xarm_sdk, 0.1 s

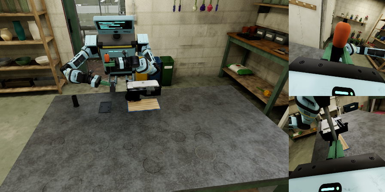R 590 -71 973, 16 96 -23, 99 -16 0, 2. L 592 -71 1138, 10 -100 1, -100 -10 0, 29. Base. Camera 1752 76 1593, -84 9 -54, 11 99 0
right.set_servo_cartesian([590.0, -70.6, 973.5, -179.5, -76.7, 80.1])
right.set_gripper_position(13)
left.set_servo_cartesian([592.4, -70.5, 1137.7, -18.2, -89.7, 113.8])
left.set_gripper_position(224)
base.move(0.0, 0.0, 0.0)

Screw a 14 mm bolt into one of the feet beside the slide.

right.set_servo_cartesian([590.0, -70.6, 977.4, -179.6, -76.9, 80.2])
right.set_gripper_position(0)
left.set_servo_cartesian([592.1, -70.6, 1137.8, -4.5, -89.7, 100.0])
left.set_gripper_position(4)
base.move(-0.1, -0.2, 0.0)
